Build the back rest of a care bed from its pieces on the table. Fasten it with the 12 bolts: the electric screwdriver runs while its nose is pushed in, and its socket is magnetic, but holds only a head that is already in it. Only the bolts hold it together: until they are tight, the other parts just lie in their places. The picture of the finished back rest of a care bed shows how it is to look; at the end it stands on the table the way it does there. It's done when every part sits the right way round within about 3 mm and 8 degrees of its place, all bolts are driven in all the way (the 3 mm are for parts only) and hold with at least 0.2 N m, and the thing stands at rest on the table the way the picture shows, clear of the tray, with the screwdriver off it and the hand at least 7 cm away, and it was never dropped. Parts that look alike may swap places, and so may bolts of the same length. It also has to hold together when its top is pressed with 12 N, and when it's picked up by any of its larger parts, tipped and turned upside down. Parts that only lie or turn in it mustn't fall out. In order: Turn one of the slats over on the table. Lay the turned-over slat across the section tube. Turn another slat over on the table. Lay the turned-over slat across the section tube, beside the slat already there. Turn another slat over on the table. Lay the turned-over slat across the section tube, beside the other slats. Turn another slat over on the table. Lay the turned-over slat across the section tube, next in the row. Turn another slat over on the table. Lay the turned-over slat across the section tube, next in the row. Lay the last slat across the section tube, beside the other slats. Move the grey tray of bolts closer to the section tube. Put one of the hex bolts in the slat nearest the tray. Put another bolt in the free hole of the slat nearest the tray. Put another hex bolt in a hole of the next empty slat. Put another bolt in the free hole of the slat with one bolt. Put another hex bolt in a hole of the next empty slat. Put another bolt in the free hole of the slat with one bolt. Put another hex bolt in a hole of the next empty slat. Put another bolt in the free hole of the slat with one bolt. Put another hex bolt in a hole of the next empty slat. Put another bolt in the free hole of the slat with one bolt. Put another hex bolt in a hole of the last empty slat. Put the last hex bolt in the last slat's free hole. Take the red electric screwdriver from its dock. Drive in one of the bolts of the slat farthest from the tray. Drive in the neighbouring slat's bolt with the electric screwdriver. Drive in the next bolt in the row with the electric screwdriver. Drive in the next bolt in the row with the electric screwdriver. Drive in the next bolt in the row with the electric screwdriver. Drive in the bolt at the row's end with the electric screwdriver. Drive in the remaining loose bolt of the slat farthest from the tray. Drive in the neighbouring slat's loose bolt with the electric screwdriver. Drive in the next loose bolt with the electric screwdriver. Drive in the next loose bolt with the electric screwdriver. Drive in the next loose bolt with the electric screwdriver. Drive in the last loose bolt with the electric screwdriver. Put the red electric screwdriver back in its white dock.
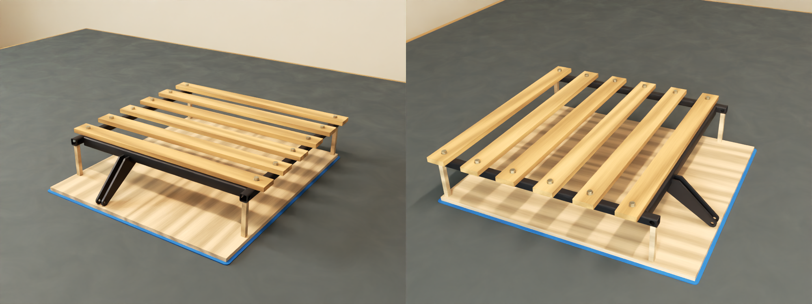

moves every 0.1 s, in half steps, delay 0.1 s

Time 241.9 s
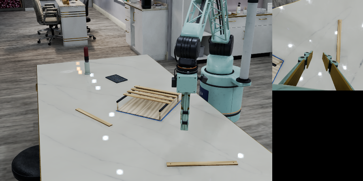C522 R553667559500600502490502401048e591518649

R538524411496490500500
R538524411496490500500
R534532417496492500500
R531538428496492500500
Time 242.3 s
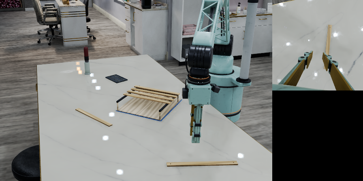C522 R561671539500600502498502400048e595530636

R523534446496494500500
R513524465496496500500
R502512483
hold
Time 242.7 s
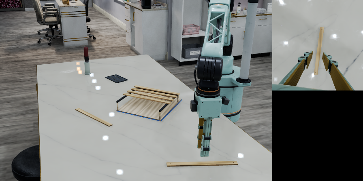C522 R567678527499600502502502400048e597541627

hold
hold
R500500500
hold
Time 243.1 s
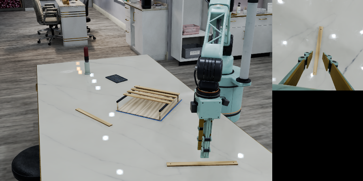C522 R566678526499600500502500400048e597541627

hold
hold
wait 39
R493498499500500496500
R482492501500500491500
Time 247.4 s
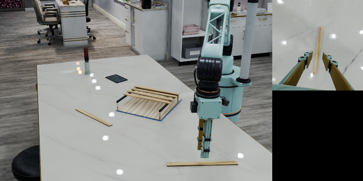C522 R566678526500600500502500400048e597541628

R461486499500500484500
R439480497501498477500
R417492498500500470500
R405508497500500466500
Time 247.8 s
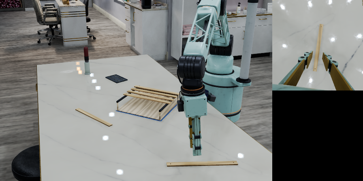C522 R556675526512599501503500400048e588545628

R407522496500500466500
R422532499501500468500
R439532501501500472500
R456532499499502478500
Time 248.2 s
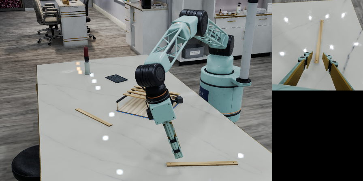C522 R538679526534594502503501400048e566568625

R476524497499502485500
R490512499
hold
hold
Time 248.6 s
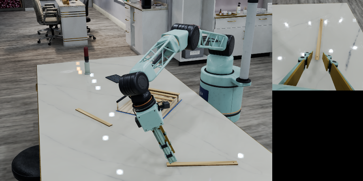C522 R533683525542591501503500400048e556585624

hold
hold
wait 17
R500502500500500500488
R500508500
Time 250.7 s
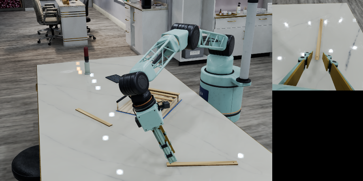C522 R533683525542591501502500400048e556584624

R500516500
R502526499
R501530497
R501526497
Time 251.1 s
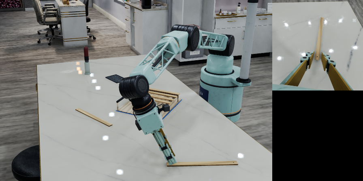C522 R533687525542591501503500400036e556586624

R500518500
R500510500
R500506500
hold
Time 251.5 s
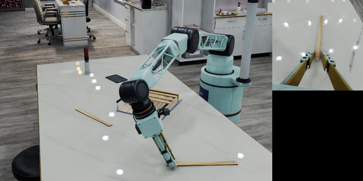C522 R533690525542591501502500400036e556588623

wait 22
R500504500500500500490
R500504500500500500490
R500504500500500500490
hold
R502504499500498500490
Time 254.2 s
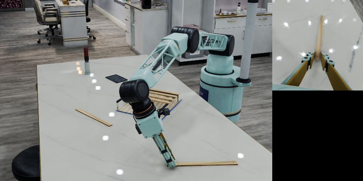C522 R533691525542591501502500400026e556588623

hold
hold
hold
hold
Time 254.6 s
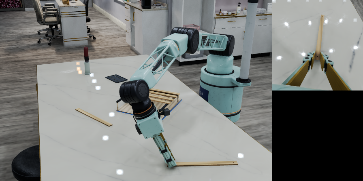C522 R533691525542591501503500400022e556589623

hold
R501502502500500500492
R501498502
R504492503
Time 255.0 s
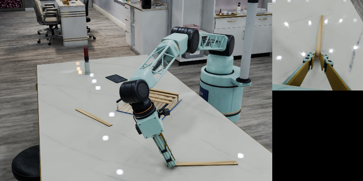C522 R533691525542591501503500400022e556588623

R504470503499500507500
R505446502498500517500
R502426504499500528500
R501416506500500534500
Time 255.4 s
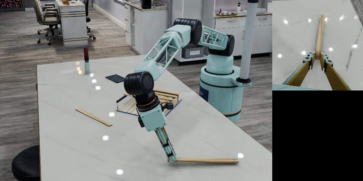C522 R534683526536593500503499400022e559579625

R497410511500500537500
R494406515501500538500
R493408515502500540500
R493408515502500542500
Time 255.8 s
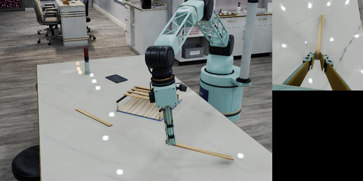C522 R533664528511599499502499400022e572552631

R490412515502500542500
R490420515502500540500
R488430516502500540500
R490432515502500540500
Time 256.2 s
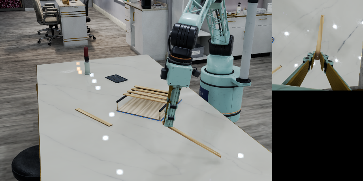C522 R531646532482598498502499400022e587532638

R492436514502500540500
R494444515502500542500
R497452515501500543500
R496456514500500541500
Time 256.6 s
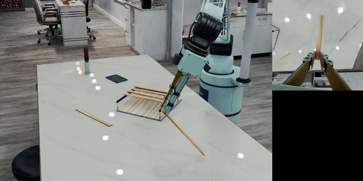C522 R529633535455589498503499400022e599520643

R494460515502502540500
R494468515502502540500
R494474515500502541500
R496480514500500541500
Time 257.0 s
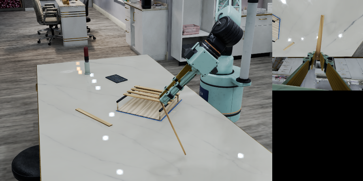C522 R528625539431573498503499400022e609515646

R496486514502500540500
R496494514502502540500
R494500515500502541500
R494508515500502541500
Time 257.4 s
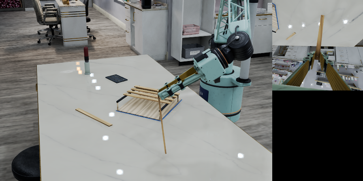C522 R527622542414550497503500400022e616515644

R494518515500502541500
R498528513500502541500
R505538509500502541500
R512546505499502539500
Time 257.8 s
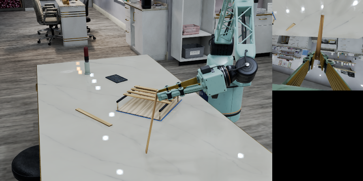C522 R526627545403524496504500400022e619524636

R520546503499502532500
R529542503501502518500
R536534503502502499500
R538530502502502478500
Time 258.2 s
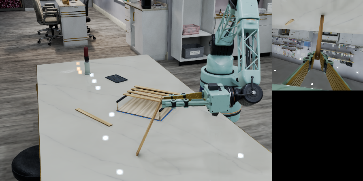C522 R532635546400505497503500400022e622538624

R538530502500502463500
R539528501501502456500
R540530503502500458500
R540530503500500459500
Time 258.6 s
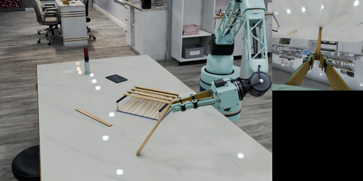C522 R541640547404529498502500400022e627531629

R539530501500498459500
R539528501501500456500
R535530501501500456500
R534532500501500456500
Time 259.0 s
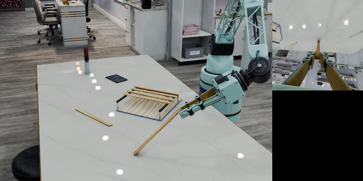C522 R550647547416554498502500400022e628523636

R532534501501500456500
R534538500501500456500
R533542498499498457500
R530544497499500457500
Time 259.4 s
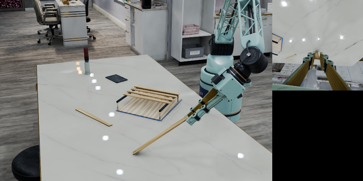C522 R558655547434575499502501400022e624518640

R524548498501500456500
R522552499501498456500
R520554498498500455500
R517556498498500455500
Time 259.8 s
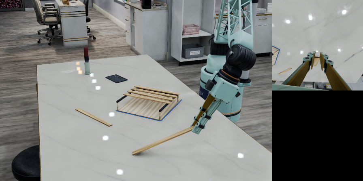C522 R563666547458591500503501400022e617518641

R512560498499500457500
R511562499499500462500
R506558499500500466500
R504554500498500471500
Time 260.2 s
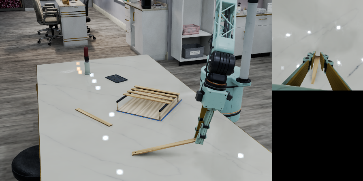C522 R566679547483599501502501400022e606524638

R502546499497500479500
R501536497499500485500
R498530496499500489500
R497524499500500491500
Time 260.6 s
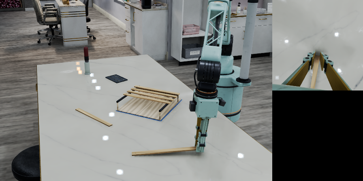C522 R567688547496600501502501400022e598530635

R498516501499498494500
R499510503
R501504502499500498500
hold
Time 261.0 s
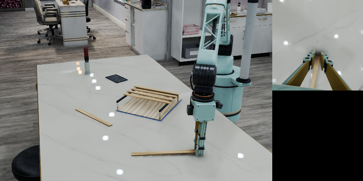C522 R567691547499600500503500400021e596532634

hold
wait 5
R500500500500500500526
hold
hold
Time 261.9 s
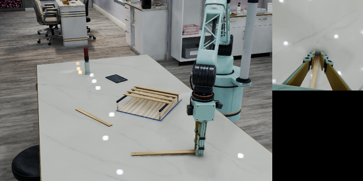C522 R567691547500600500503500400021e595532634

hold
hold
R498496501
R496488502
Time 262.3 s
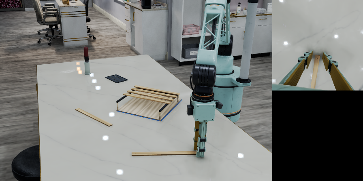C522 R567691547500600500503500400048e595532634

R487474501
R471462497
R449456498
R431456499
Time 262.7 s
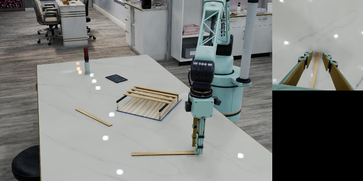C522 R563686547499600500503500400048e594530636

R418464500
R409472497
R409488495
R413502495
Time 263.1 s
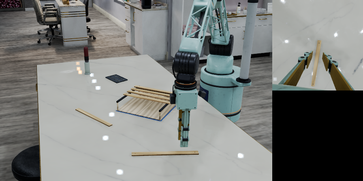C522 R546678547500600500503500400048e585531639

R430512497
R454514500
R478510501
R493506499
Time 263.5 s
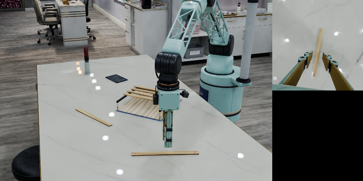C522 R531679546501600500503500400048e576537639

hold
hold
R500500500
hold
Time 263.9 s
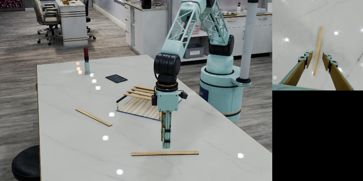C522 R530680546500600500503500400048e576537638

hold
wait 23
R500502500500500500490
R500512500
R499524498
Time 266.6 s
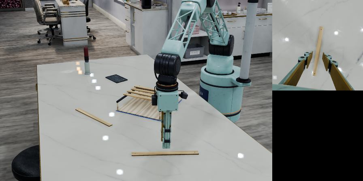C522 R530680546500600500503500400046e576537638

R496538497
R496544497
R496542497
R500530500
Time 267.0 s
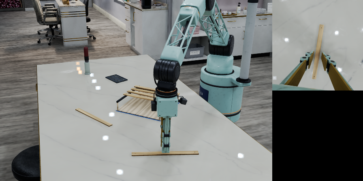C522 R529687546500600500503500400038e575542636

R500516500
R502508499
hold
hold
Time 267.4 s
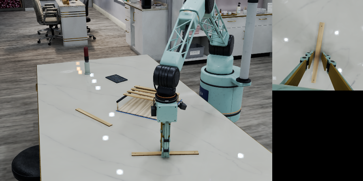C522 R529692546500600500503500400038e574544635

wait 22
R501502502500500500490
R501502502500500500490
R500502500500500500472
hold
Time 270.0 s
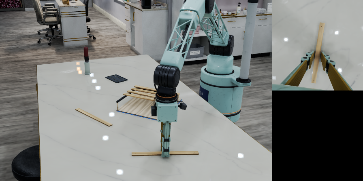C522 R529692546500600500503500400025e574544635

hold
hold
hold
R500494500
R501486502
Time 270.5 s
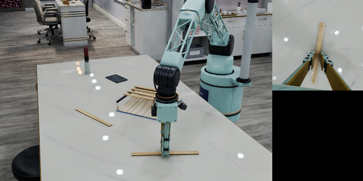C522 R529692546500600500503500400021e574544635

R498470513500502500500
R494456526500504500500
R487448548499508498500
R480448568502512499500
